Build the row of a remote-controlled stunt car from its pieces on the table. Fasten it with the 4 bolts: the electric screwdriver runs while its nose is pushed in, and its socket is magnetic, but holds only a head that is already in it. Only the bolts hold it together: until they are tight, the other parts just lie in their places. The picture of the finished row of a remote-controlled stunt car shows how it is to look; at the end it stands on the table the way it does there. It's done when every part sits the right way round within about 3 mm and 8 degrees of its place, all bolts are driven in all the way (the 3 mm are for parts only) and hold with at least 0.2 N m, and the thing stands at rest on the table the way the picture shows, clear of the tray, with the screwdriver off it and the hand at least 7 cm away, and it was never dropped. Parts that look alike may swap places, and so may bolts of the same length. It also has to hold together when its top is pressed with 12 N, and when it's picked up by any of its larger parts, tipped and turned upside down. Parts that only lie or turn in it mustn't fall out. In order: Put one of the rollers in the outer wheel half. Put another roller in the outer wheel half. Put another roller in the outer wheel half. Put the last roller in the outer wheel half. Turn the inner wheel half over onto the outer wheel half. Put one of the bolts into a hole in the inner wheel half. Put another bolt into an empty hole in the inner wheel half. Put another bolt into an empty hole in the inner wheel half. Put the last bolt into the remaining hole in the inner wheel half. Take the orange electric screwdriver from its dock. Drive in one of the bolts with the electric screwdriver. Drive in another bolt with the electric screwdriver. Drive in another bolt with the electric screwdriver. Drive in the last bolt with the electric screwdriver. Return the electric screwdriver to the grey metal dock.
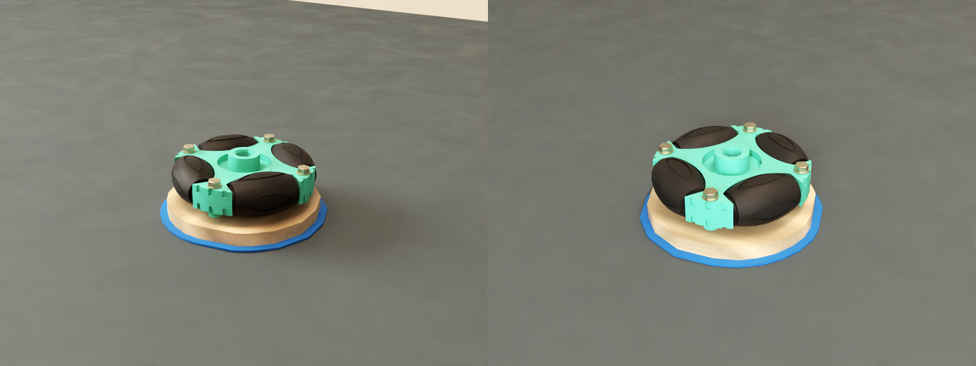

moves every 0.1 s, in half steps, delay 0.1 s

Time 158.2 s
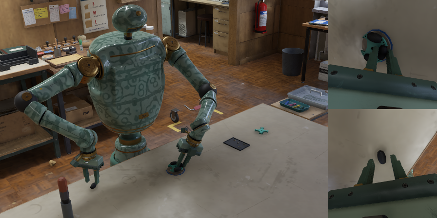C525 R410754616500600501406499535038e350660629 L508756648458591500587541526020e546694717

hold
hold
hold
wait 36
R500502500 L500500500498500499514
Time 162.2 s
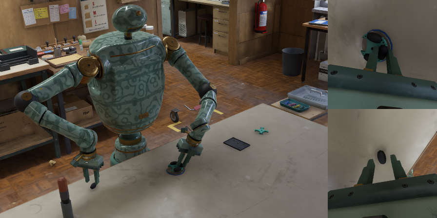C525 R410754616500600501406499535038e350660629 L508756648458591500587541526020e546694717

R502512501 L500500500498500499507
R502518501
R503518499
R500514500 L501496503
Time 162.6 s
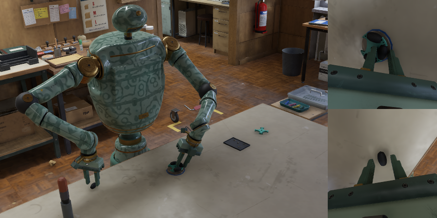C525 R411757616500600501406499535038e352662629 L508756648458591499588541526027e546694717

R499508502 L501490503
R499504502 L503482502
L510472507
R500502500 L522468514501498498523
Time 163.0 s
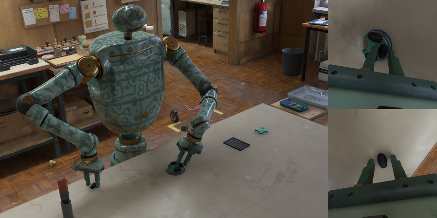C525 R411759616500600501406499535038e352663629 L508754649458591499588541526027e548693718

L538472530502498497500
R502500501500500500478 L554482545502498494500
L569492555502496494500
L581496559503496492500
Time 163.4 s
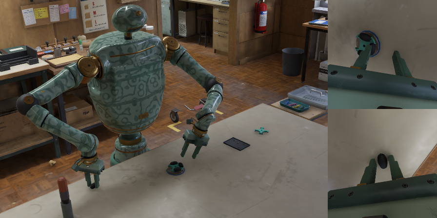C525 R411759616500600501406499535020e352663628 L520748658462593499589537528050e558689728

L590498560504496491500
L592500561502496489500
R499498502 L591500562501496491500
L588500563501496491500
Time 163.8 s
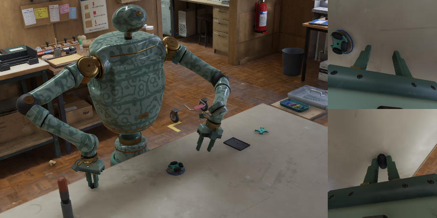C525 R411759616500600501406499535020e352663628 L538748669468595499590530531050e564686739

L585502564504496491500
L584502565504496491500
L583498562501496491500
L582496564501496491500
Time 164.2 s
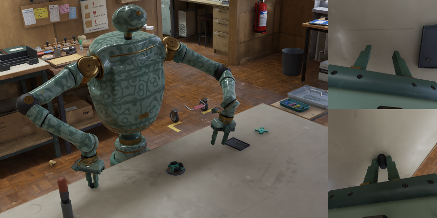C525 R411759616500600501406499535020e352663628 L557749684475597499591524534050e569682753

L577500565502498489500
L576502567502496489500
L582500569502496489500
L586498569501496491500
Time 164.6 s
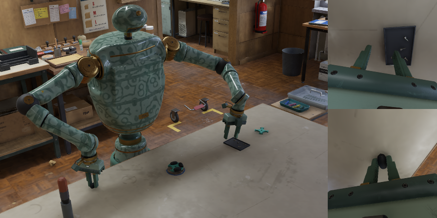C525 R411759616500600501406499535020e352663628 L575749698482598500591517537050e571677765

L587502567501496491500
L588502563502496489500
L588502563502496489500
L585500564499496490500
